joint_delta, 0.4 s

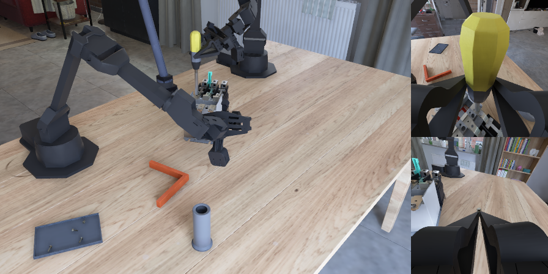R joints 24 30 93 81 68 48, 438 -93 127, -17 93 -33, 94 25 21, 2. L joints 57 14 87 61 55 98, 221 -51 252, -33 -80 -49, -92 38 -1, 30. Camera 1019 -832 664, -59 60 -54, 72 69 -1

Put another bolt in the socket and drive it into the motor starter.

R534532458563488571499 L500500500500500500490
